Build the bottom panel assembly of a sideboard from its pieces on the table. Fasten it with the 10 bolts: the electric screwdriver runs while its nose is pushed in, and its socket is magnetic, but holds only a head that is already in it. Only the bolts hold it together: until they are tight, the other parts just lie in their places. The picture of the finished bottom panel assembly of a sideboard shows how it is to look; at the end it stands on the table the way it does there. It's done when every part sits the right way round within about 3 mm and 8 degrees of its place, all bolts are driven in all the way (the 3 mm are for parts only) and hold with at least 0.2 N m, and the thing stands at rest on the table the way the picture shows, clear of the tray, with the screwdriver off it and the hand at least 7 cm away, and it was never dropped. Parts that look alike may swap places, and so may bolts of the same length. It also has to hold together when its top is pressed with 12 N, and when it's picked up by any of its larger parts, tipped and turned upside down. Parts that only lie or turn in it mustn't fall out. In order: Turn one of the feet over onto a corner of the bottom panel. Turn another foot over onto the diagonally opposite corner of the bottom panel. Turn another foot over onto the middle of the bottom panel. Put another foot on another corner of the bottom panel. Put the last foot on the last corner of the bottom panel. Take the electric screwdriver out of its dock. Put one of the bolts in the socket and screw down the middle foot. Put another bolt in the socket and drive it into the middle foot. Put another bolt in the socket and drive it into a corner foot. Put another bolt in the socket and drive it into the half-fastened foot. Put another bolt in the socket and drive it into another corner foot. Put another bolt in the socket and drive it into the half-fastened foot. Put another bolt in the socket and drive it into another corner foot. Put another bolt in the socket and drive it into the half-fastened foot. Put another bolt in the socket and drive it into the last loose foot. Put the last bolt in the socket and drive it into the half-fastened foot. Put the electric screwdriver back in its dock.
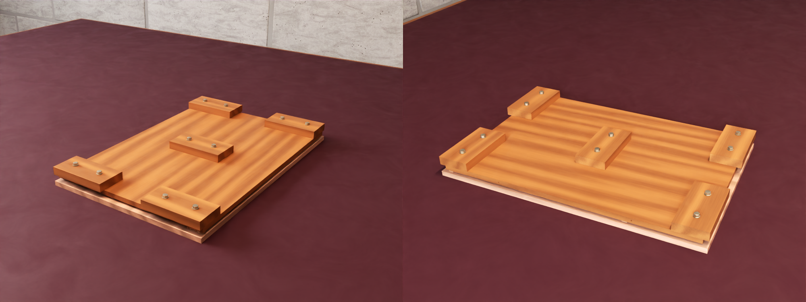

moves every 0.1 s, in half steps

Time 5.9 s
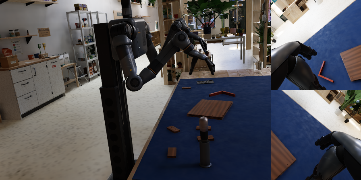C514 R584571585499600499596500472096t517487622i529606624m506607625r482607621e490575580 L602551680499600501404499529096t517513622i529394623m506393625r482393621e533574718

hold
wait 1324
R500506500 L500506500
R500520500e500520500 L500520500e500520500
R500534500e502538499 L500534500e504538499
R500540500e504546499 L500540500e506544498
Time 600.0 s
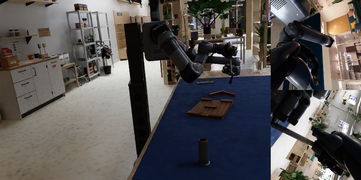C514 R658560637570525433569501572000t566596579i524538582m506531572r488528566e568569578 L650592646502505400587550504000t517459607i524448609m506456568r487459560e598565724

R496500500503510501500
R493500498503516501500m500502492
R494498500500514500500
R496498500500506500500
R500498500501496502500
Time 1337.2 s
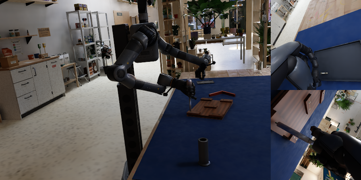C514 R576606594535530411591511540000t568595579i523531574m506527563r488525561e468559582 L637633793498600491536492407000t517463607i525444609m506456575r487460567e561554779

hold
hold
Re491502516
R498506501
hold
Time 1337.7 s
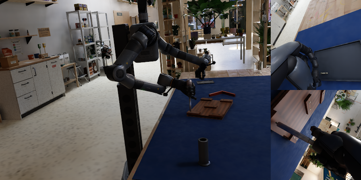C514 R576606594535530411591511540000t568595579i523531574m506527563r488525561e467559583 L637633793498600491536492407000t517463607i525444609m506456575r487460567e561554778

hold
R500508500
L500504500
L500508500
L500510500500498500500
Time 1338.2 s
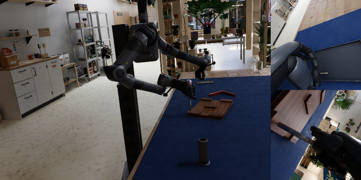C514 R576607594535530411591511540000t568595579i523531574m506527563r488525561e467559583 L637634793498600491536492407000t517463607i525444609m506456575r487460567e561554778

L502510499
L502512499
R500508500 L502512499
L500510500500498500500
L502510499
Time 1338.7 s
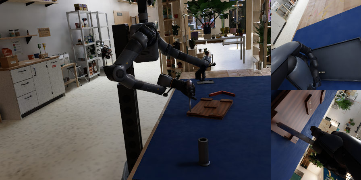C514 R576607594535530411591511540000t568595579i523531574m506527563r488525561e467559583 L637637793498600491537492407000t517463607i525444609m506456575r487460567e562555776

L502510499
L502510499
L503512501500498500500
L504512500
R498508501 L504510499
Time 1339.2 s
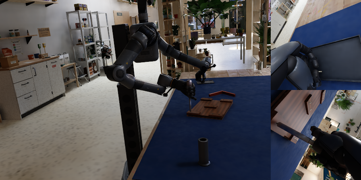C514 R576607594535530411591511540000t568595579i523531574m506527563r488525561e467559583 L637640793498600491538492408000t517463607i525444609m506456575r487460567e563557774

L502508499
L501508502
R500506500 L501506502
L502506499
hold
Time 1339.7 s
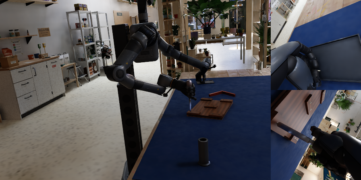C514 R575607594535530411591511540000t568595579i523531574m506527563r488525561e467559583 L638641793499600491538492408000t517463607i525444608m506456575r487460567e564557773

L502500499
hold
L500502500i500499501
hold
Li500499502
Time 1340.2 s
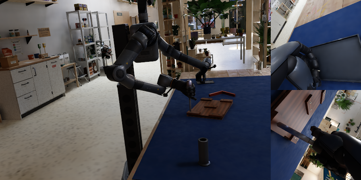C514 R576607594535530411591511540000t568595579i523531574m506527563r488525561e467559583 L638641793499600491538492408000t517463608i525444608m506456575r487460567e564557773

hold
L500502500
R500508500
hold
Lt500495500i500505500
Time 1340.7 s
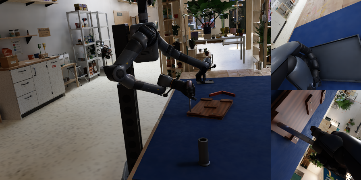C514 R576607594535530411591511540000t568595579i523531574m506527563r488525561e467559583 L638641793499600491538492408000t517463608i525444609m506456575r487460567e564557773

hold
hold
Lt500499499i500501499m500500499
R500508500 L501502497t501497498i500503497m500500498r500500498
Lm500500497r500500497
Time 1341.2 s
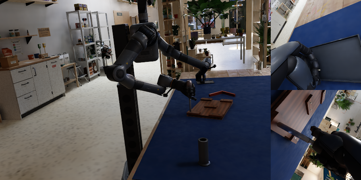C514 R576608594535530411591511540000t568595579i523531574m506527563r488525561e467559583 L638641793498600491538492408000t517460607i524448609m506456574r487460567e564557773

Li500504498m500500497
L500500500m500500497r500500497
Lm500500497r500500497
Lm500500497
R498508501 Lr500499498
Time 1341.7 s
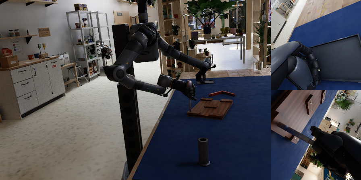C514 R576608594535530411591511540000t568595579i523531574m506527563r488525561e467559583 L638641793498600491538492408000t517460607i524448609m506456570r487460562e564557773

Lm500500498
hold
R500506500 Le492522484
hold
R500508500
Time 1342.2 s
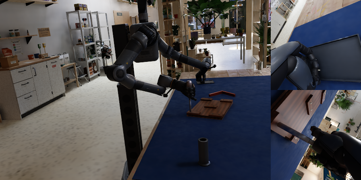C514 R576608594535530411591511540000t568595579i523531574m506527563r488525561e467559583 L638641793498600491538492408000t517460607i524448609m506456568r487459561e563560771

hold
hold
hold
hold
hold
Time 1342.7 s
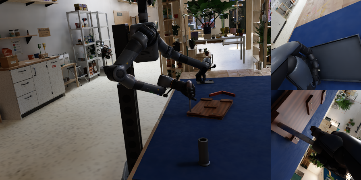C514 R576608594535530411591511540000t568594579i523531574m506527563r488525561e467559583 L638641793498600491538492408000t517460607i524448609m506456568r487459561e562560771

hold
hold
hold
hold
hold
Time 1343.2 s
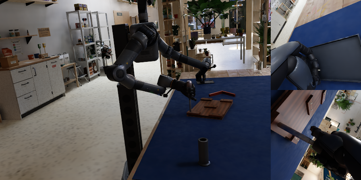C514 R576608594535530411591511540000t568594579i523531574m506527563r488525561e467559583 L638641793498600491538492408000t517460607i524448609m506456568r487459561e563560771

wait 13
L502498499
L502496499
R499504503 L502490499
R499500503 L500484500
R500496506494500500500 L500478500
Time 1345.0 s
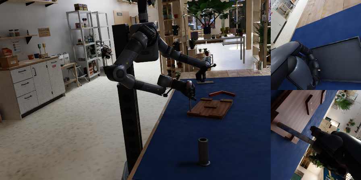C514 R576607594535530411591511540000t568594579i523531574m506527563r488525561e467559584 L638639793498600491538492408000t517460607i524448609m506456568r487459561e562559772

R502494512490500502500 L500472500
R505496519484500504500 L500474500i500504497
R507496525477500507500 L500482500
R509498529473502508500 L500490500
R510500531473502508500
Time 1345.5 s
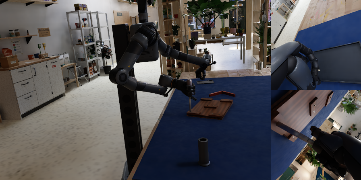C514 R577605600534514407590523536000t568594579i523531574m506527563r488525561e469565589 L638633793499600491538492408000t517460607i524448609m506456568r487459561e561558775

R510502531473500508500
R511502530473500508500
R510504526477500507500
R508502521481500507500
R502500512489500504500
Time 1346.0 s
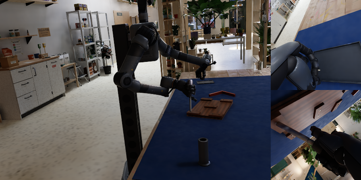C514 R579605607534496406588537530000t568594579i523531574m506527563r488525561e474572596 L638634793498600491538492408000t517460607i524448609m506456568r487459561e561558775

R500494506496500500500
R499490503 L500500500
R498488501
R498490501
R500492500
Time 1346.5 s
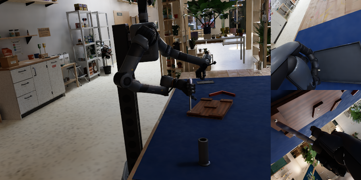C514 R579603608534494406588537530000t568594579i523531574m506527563r488525561e474572597 L638634793498600491538492408000t517460607i524448609m506456568r487459561e561558775

hold
hold
hold
hold
hold
Lt501498499
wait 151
R500492500 L499498498498502501500
R502486499 L498496494496506501500
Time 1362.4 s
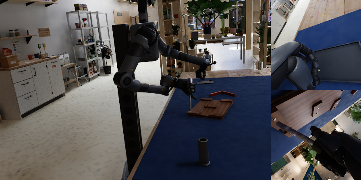C514 R579602607534495406588536530000t568594579i523531574m506527563r488525561e474572597 L638633793498599490537492408000t517460607i524448609m506456568r487459561e561558775

R511476502503498501500 L498492488491512504500
R523464504503494501500 L497488482488518507500
R543456505504490500500 L498484477482524509500
R562454506507486502500 L499484475478526510500
R579456511510482503500 L500480472478528510500
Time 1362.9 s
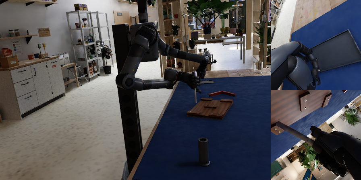C514 R591592609541498409585536538000t568594579i523531574m506527563r488525561e477574597 L637630787488596477519479404000t517460607i524448609m506456568r487459561e559556778

R590462513511478502500 L501480468478530509500
R595464519513476501500 L499478468476530509500
R597464525513476501500 L499480470476528511500e504484511
R593462531514474503500e577530500 L499480470478528510500
R586460536514472503500 L497480471478528510500
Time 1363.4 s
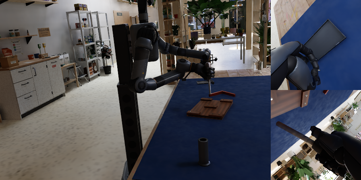C514 R616582616560509420574533559000t568594579i523531574m506527563r488525561e494583599 L637624778471588463496460408000t517460607i524448609m506456568r487459561e559552781

R578454537516470502500 L499478470476530511500
R573452539517468504500 L501478470476530511500
R561448547519466504500 L501480470478528509500
R546444559519464504500 L501482468478528509500
R533446569519464504500 L499482470476528511500
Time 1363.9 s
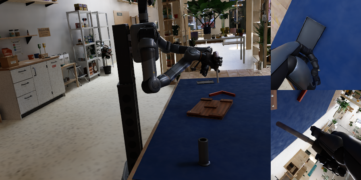C514 R634569630580521444552524582000t568594579i523531574m506527563r488525561e514585596 L636619769453576456477441423000t517460607i524448609m506456568r487459561e561550780

R522448575519466504500 L497480471476528511500
R510452576517468504500 L499480468478530510500
R501458575516468502500 L499480468478530509500
R495470564514474503500 L499480468477528507500
R491482550510480503500 L497482469478528504500
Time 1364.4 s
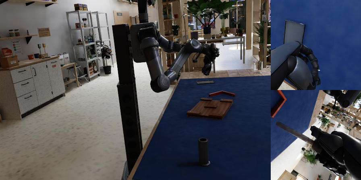C514 R635559650591529470527513595000t568594579i523531574m506527563r488525561e527584594 L636613760435562456464424445000t517460607i524448609m506456568r487459561e566549778

R493496533507486502500 L499484468477528502500
R496508519 L500488466477528500500
R498514507503498501500 L500490466475528497500
R499516503501498502500 L498490467476528494500
R499510498 L495488465476528492500
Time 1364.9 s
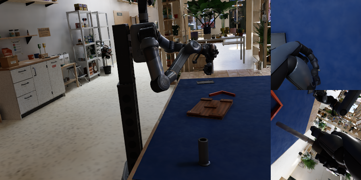C514 R635562654592530475522511597000t568594579i523531574m506527563r488525561e527584593 L635610751426555463451417474000t517460607i524448609m506456568r487459561e568550776

R499504498 L496488467474528493500t502498500
L496488467474526493500
R500500500 L496488467476526492500
L496488467476526492500i500505497
L496488467474526493500
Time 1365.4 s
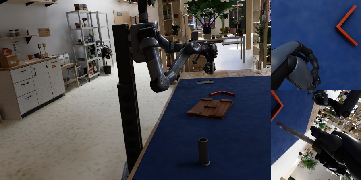C514 R635563653592530475522511597000t568594579i523531574m506527563r488525561e526583593 L634606742421553469442419508000t517460607i524448609m506456568r487459561e568551775

L497488469474528493500
L497490469476528492500
L497490469476526492500
L496488467474526493500
L494488468474528493500
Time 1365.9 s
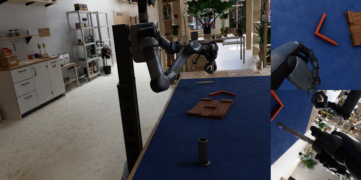C514 R635563653592530475522511597000t568594579i523531574m506527563r488525561e526583593 L633603734418553478443429541000t517460607i524449609m506456568r487459561e570553772

L492488469476528492500
L494488468476526492500
L494488468476526492500
L494488468475526490500
L494488468474524488500
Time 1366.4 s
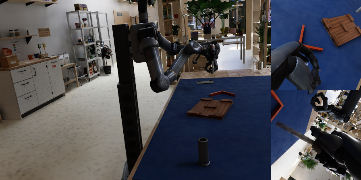C514 R635563653592530475522511597000t568594579i523531574m506527563r488525561e526583593 L632600726418556486452447569000t517460607i524449609m506456568r487459561e572555768

L497492480484516491500
hold
L499500498498500501500
hold
hold
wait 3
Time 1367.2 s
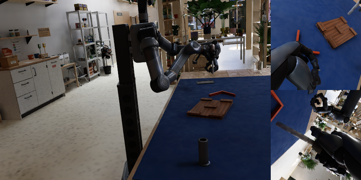C514 R635563653592530475522511597000t568594579i523531574m506527563r488525561e526583593 L631600724419557486454452574000t517460607i524449609m506456568r487459561e572555767

L498494490493508494500
L495490476482516487500
R498498501 L494490468476518481500
L494490468473518480500
L494490468472518478500
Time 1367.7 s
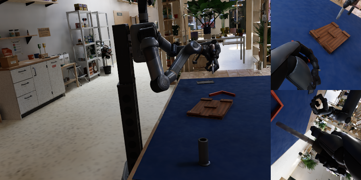C514 R635562653592530475522511597000t568594579i523531574m506527563r488525561e526583593 L631598718425565487459470586000t517460607i524449609m506456568r487459561e571557766

L494492468472516478500
L494492468474516478500
L492492469474516478500
L492492469473516480500
L494492468473516480500e495508493
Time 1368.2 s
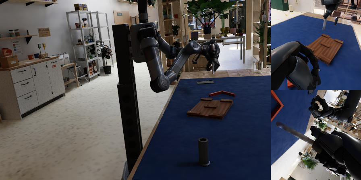C514 R635562654592530475522511597000t568594579i523531574m506527563r488525561e526583593 L629596709437575480470500595000t517460607i524449609m506456568r487459561e568561764

L497492469472516478500
L496492472474516478500
L493492471474516478500
L493490471472516478500
L493492471472516478500
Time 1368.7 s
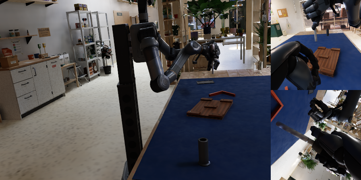C514 R635562654592530475522511597000t568594579i523531574m506527563r488525561e526583593 L628594701450581470487528595000t517460607i524449609m506456568r487459561e567564761

L494494472473516480500
L495496470475516480500t501498499
L495496470474516478500
L495496470474514476500
L493496471474512478500
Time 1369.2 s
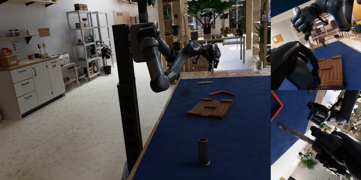C514 R635562654592530475522511597000t568594579i523531574m506527563r488525561e526583593 L628593693462581456509551586000t517460607i524449609m506456568r487459561e567568756

L491498471474510476500
L493500475475506473500
L493502475475502473500
L494502472475500473500
L492502469475500473500
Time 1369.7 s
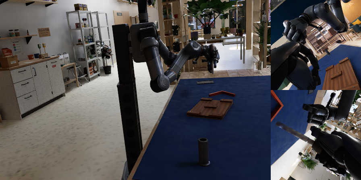C514 R635562654592530475522511597000t568594579i523531574m506527563r488525561e526583593 L626593685479576439528565571000t517460607i524449609m506456568r487459561e563572752

L492502469475500473500
L490502469474500471500
L489502470474500471500
L491502471474498471500
L493502471474498471500
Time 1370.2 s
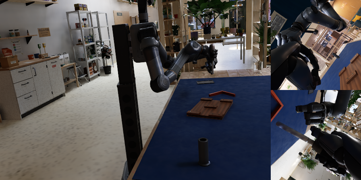C514 R635562654592530475522511597000t568594579i523531574m506527563r488525561e526583593 L625593676499563422546570555000t517460607i524449609m506456568r487459561e557578747

L494504472475500473500
R500500500 L494506472475500473500
L494508472475498473500
L494508472474498471500
L494504472476500471500
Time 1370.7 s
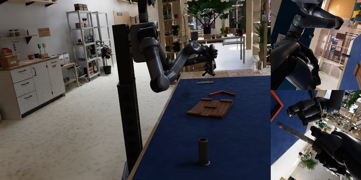C514 R635563654592530475522511597000t568594579i523531574m506527563r488525561e526583593 L624594668513541410563567540000t517460607i524449609m506456568r487459561e553581741

L494504468476500471500e499504485
L494506468475498473500e505500496
L495508470475498473500e509496496
L494506472477500474500e513494495
L494506472481500477500e516494496
